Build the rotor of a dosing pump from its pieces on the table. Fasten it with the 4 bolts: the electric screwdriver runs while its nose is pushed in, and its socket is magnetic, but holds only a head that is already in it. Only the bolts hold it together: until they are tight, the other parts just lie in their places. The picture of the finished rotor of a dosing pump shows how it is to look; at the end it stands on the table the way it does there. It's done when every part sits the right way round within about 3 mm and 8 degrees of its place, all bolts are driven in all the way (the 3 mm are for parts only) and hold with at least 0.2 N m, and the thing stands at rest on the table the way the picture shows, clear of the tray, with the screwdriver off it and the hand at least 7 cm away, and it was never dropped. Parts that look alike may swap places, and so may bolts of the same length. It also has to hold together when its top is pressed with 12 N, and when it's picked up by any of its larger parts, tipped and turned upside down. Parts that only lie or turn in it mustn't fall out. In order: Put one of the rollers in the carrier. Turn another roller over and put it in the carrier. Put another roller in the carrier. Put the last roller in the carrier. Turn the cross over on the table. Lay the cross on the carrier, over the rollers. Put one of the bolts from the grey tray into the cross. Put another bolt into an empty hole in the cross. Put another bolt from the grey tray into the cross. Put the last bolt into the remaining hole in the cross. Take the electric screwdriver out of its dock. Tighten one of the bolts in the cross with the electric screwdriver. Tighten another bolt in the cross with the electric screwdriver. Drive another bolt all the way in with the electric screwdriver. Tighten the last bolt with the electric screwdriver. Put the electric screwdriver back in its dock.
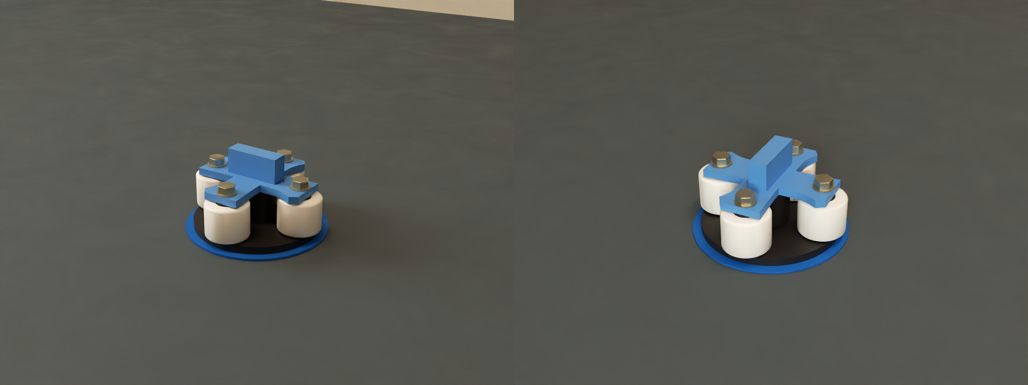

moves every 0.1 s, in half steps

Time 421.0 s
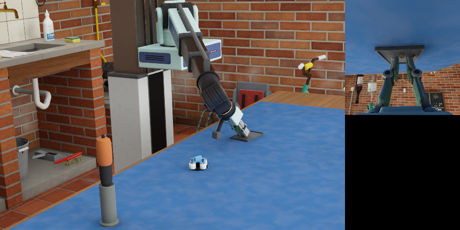C515 R558652755546572552425500567014e528603749

R500506500
hold
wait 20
R500500500500500500485
hold
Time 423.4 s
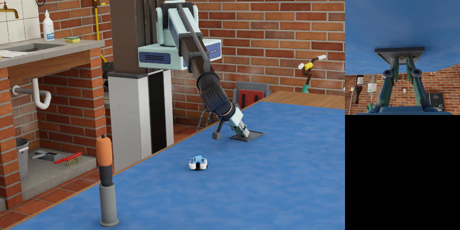C515 R558653755546572552425500567014e528604749

hold
hold
hold
R498486498
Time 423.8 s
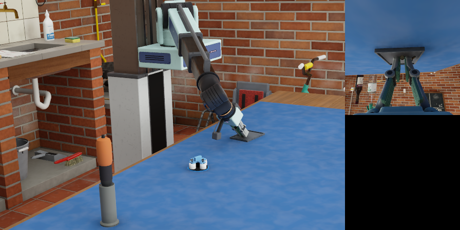C515 R558652755546572552425500567008e528604749

R496466496498500502500
R488452481493500507500
R477454462484498517500
R462468434475498528500
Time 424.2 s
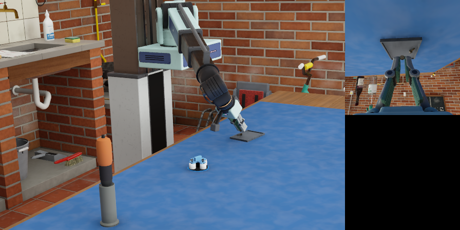C515 R555645751542577548425500566008e528596748

R446480409462498539500
R434490390453500548500
R429494379449500552500
R427496371447500553500
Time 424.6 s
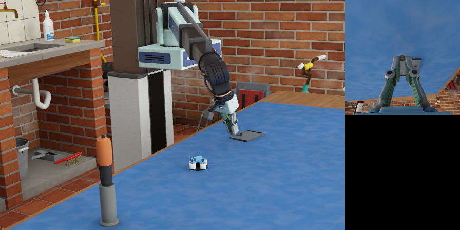C515 R545643733520595526425497567008e530586743

R426498367447500555500
R426498363447500555500
R428500365447498555500
R428498367447498555500
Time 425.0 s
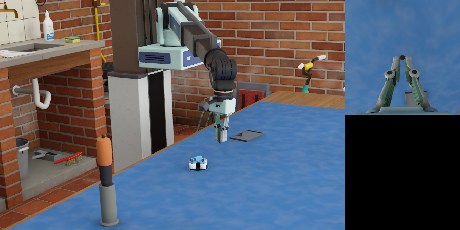C515 R533643710490599496426495567008e534582737

R430494369447498555500
R434492382451500550500
R445496401458500542500
R460510428469498531500
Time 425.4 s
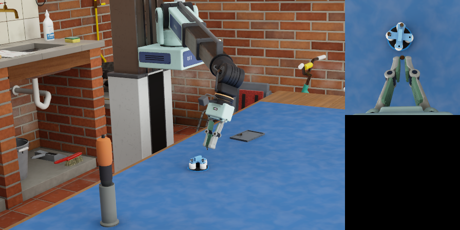C515 R523642690464588470428494569008e538586732

R478528456480498520500
R490534479
R497526492
R498510498498500502500
